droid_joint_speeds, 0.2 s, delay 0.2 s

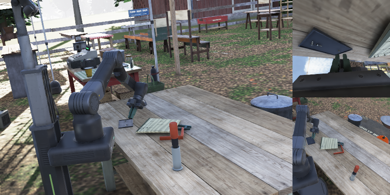R joints -72 77 47 11 101 13, 242 482 49, -41 -61 -69, 83 -56 0, 9. Torso joints 491. Base. Camera 412 -1543 740, -3 96 -27, 99 -1 -11

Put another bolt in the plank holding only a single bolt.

[0.00, 0.01, -0.01, 0.00, 0.00, 0.00, 0.91, 0.000, 0.000, 0.000, 0.00]
